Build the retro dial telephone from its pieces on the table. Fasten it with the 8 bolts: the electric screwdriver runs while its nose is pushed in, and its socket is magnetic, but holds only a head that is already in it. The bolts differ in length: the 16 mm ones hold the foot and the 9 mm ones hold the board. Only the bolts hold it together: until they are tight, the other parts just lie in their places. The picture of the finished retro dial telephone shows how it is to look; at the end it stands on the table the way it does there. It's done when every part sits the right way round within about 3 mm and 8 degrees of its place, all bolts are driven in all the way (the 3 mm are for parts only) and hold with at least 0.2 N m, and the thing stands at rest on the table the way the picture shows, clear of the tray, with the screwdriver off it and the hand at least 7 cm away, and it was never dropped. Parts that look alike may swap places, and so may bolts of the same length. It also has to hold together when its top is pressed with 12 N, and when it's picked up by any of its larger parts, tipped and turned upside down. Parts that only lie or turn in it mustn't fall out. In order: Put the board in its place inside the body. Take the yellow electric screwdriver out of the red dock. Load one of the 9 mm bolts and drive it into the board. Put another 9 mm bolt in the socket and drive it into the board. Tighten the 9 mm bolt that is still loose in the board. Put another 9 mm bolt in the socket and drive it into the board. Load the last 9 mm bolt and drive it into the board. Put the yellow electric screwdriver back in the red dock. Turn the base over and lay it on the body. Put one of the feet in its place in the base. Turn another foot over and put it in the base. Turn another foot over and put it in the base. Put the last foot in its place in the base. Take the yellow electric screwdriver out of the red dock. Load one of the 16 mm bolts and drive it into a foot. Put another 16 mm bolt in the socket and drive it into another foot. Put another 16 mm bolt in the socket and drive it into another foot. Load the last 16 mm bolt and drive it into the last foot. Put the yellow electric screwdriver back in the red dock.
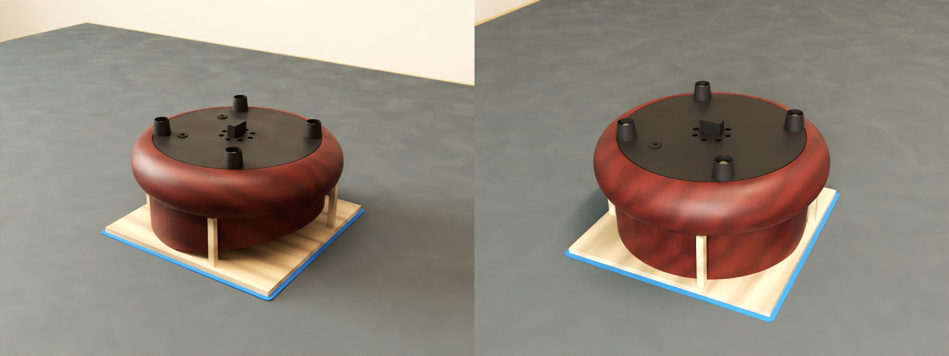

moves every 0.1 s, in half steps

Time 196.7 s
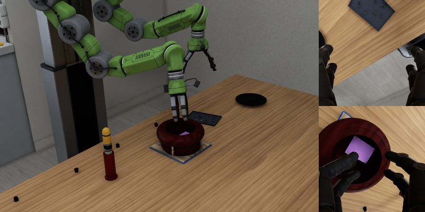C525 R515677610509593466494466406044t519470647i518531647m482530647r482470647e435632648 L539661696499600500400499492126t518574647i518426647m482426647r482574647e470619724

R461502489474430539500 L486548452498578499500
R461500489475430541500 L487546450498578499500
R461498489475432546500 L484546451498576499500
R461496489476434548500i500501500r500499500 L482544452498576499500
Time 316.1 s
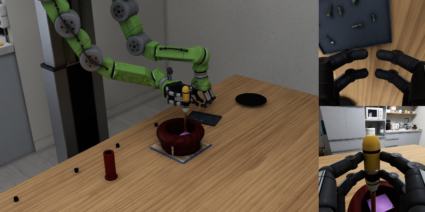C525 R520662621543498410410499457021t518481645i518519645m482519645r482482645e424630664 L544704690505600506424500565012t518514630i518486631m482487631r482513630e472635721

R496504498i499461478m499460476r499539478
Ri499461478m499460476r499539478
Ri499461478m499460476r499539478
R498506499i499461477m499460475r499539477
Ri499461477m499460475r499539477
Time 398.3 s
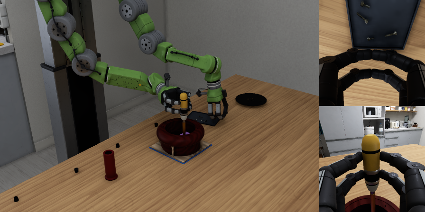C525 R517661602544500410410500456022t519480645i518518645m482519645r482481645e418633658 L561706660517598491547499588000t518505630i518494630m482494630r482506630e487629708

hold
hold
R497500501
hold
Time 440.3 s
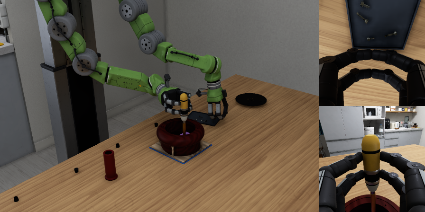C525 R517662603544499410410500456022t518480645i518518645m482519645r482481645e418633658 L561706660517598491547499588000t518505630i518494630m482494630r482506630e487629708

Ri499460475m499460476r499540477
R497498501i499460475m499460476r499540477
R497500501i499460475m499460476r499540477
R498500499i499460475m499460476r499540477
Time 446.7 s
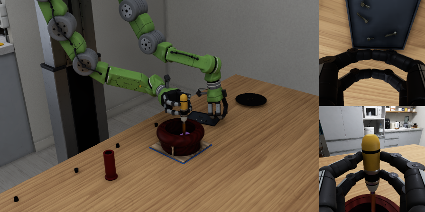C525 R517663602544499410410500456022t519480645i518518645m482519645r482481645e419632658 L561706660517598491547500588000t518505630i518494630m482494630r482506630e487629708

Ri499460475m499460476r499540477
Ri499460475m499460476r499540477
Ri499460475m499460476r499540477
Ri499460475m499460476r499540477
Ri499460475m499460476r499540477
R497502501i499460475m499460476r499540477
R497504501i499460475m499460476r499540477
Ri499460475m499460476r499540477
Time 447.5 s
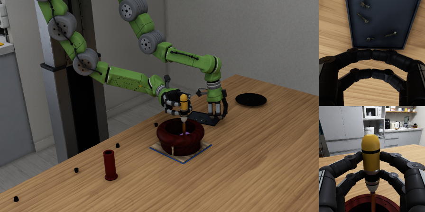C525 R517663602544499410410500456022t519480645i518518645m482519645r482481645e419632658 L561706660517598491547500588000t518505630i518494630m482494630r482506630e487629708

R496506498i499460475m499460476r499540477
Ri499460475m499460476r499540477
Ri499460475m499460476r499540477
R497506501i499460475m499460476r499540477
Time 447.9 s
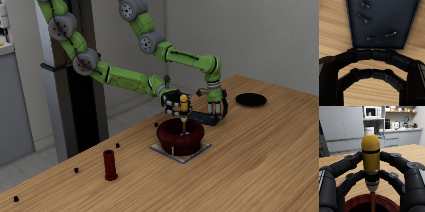C525 R517663602544499410410500456022t519480645i518518645m482519645r482481645e420632658 L561706660517598491547500588000t518505630i518494630m482494630r482506630e487629708

Ri499460475m499460476r499540477
R496506498i499460475m499460476r499540477
R496506498i499460475m499460476r499540477
Ri499460475m499460476r499540477
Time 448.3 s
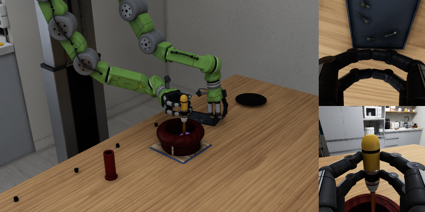C525 R517663602544499410410500456022t519480645i518518645m482519645r482481645e420632658 L561706660517598491547500588000t518505630i518494630m482494630r482506630e488629708

R496508500i499460475m499460476r499540477
Ri499460475m499460476r499540477
Ri499460475m499460476r499540477
Ri499460475m499460476r499540477
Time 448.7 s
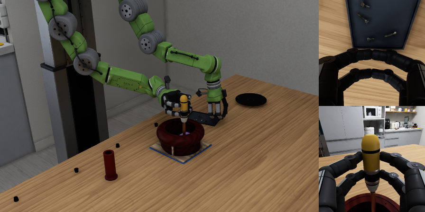C525 R517664602544499410410500456022t519480645i518518645m482519645r482481645e420632658 L561706660517598491547500588000t518505630i518494630m482494630r482506630e488629708

Ri499460475m499460476r499540477
R496508498i499459474m499459475r499539478
Ri499457472m499457473r499538479
R496506500i499458473m499458474r499539478
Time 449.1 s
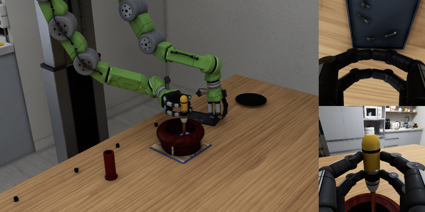C525 R517664602544499410410500456022t519481645i518519646m482519645r482481645e420632658 L561706660517598491547500588000t518505630i518494630m482494630r482506630e488629708

hold
Ri499459474m499459475
hold
Rt499527487
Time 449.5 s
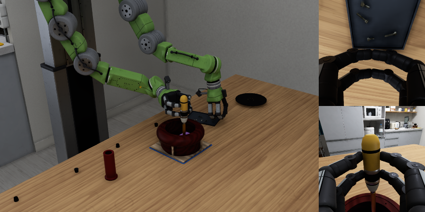C525 R517664602544499410410500456022t519480645i518519645m482519645r482481645e420632658 L561706660517598491547500588000t518505630i518494630m482494630r482506630e488629708

hold
hold
hold
Rt500527487
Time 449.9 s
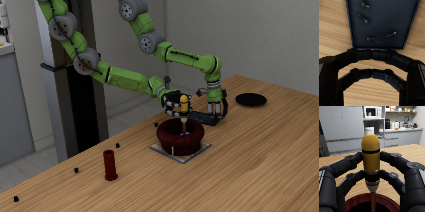C525 R517664602544499410410500456022t518480645i518518645m482519645r482481645e420632658 L561706660517598491547500588000t518505630i518494630m482494630r482506630e488629708

hold
hold
hold
hold
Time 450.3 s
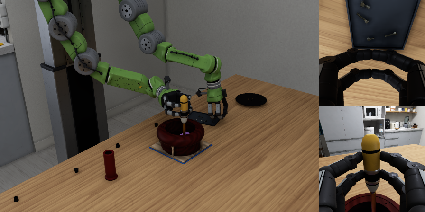C525 R517664602544499410410500456022t519480645i518519645m482519645r482481645e420632658 L561706660517598491547500588000t518505630i518494630m482494630r482506630e488629708

hold
hold
hold
hold
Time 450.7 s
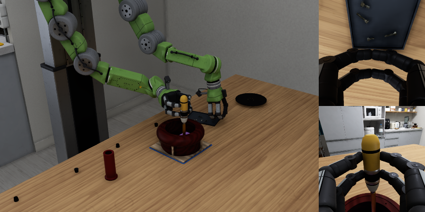C525 R517664602544499410410500456022t519480645i518518645m482519645r482481645e420632658 L561706660517598491547500588000t518505630i518494630m482494630r482506630e488629708

hold
hold
hold
hold
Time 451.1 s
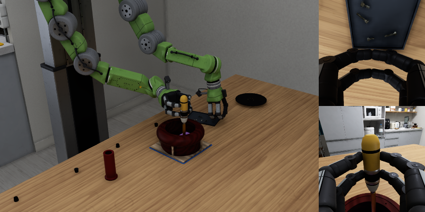C525 R517664602544499410410500456022t519480645i518518645m482519645r482481645e420632658 L561706660517598491547500588000t518505630i518494630m482494630r482506630e488629708

hold
hold
hold
hold
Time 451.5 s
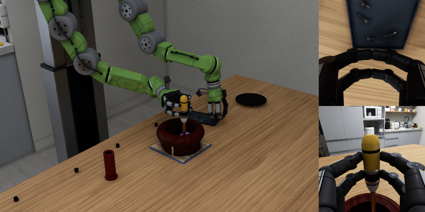C525 R517664602544499410410500456022t519480645i518518645m482519645r482481645e420632658 L561706660517598491547500588000t518505630i518494630m482494630r482506630e488629708

hold
Rm500459474
hold
hold
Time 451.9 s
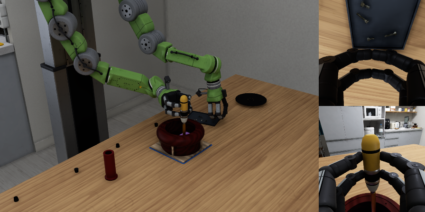C525 R517664602544499410410500456022t519480645i518518645m482519645r482481645e420632658 L561706660517598491547500588000t518505630i518494630m482494630r482506630e488629708

hold
Rm500459475
hold
hold
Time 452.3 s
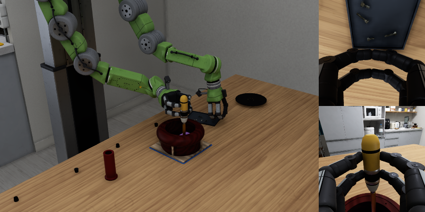C525 R517664602544499410410500456022t519480645i518518645m482519645r482481645e420632658 L561706660517598491547500588000t518505630i518494630m482494630r482506630e488629708

hold
hold
hold
hold
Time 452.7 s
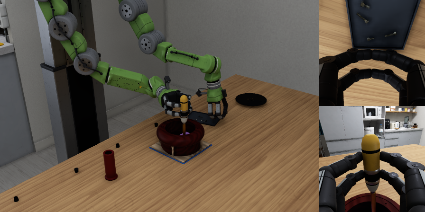C525 R517664602544499410410500456022t519480645i518518645m482519645r482481645e420632658 L561706660517598491547500588000t518505630i518494630m482494630r482506630e488629708

hold
hold
hold
hold
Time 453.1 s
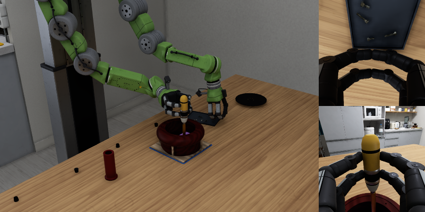C525 R517664602544499410410500456022t519480645i518518645m482519645r482481645e420632658 L561706660517598491547500588000t518505630i518494630m482494630r482506630e488629708

hold
Rr500539478
hold
R496502500
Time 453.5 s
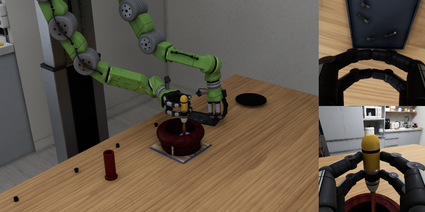C525 R517664602544499410410500456022t519480645i518518645m482519645r482481645e420632658 L561706660517598491547500588000t518505630i518494630m482494630r482506630e488629708

R496496500
R496490500
R496484500
R498478499r500540478
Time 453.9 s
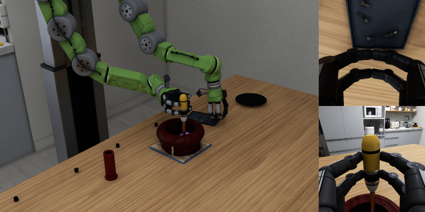C525 R517662602544499410410500456022t519480645i518518645m482519645r482481645e418633658 L561706660517598492547499588000t518505630i518494630m482494630r482506630e487630708

R498476499
R496488500
R498492505
R502496516
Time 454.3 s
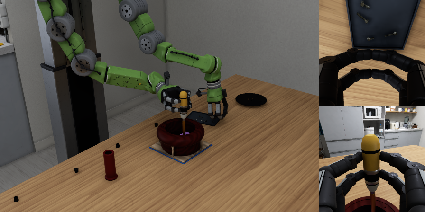C525 R517659603544499410410500456022t519480645i518518645m482519645r482480645e417633658 L561706660517598491547499588000t518505630i518494630m482494630r482506630e487630709

R503500528
R504500539
R507500549r500540477
R505500553i500460475
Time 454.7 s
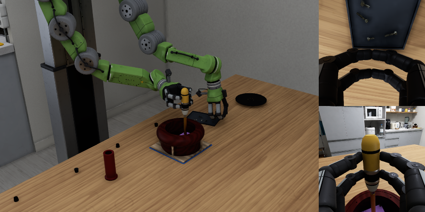C525 R519660612544499410410500456022t519480645i518518645m482519645r482480645e420632660 L561706660517598492547499588000t518505630i518494630m482494630r482506630e487629708

R503500547
R503498537503500499500
R503498523
R500496511
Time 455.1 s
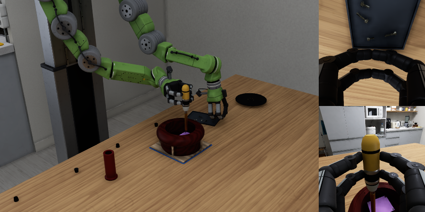C525 R520660620544500410410501456022t519480645i518518645m482519645r482480645e422631663 L561706660517598491547500588000t518505630i518494630m482494630r482506630e487629708

hold
hold
R498498499
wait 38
Rm500460475
hold
hold
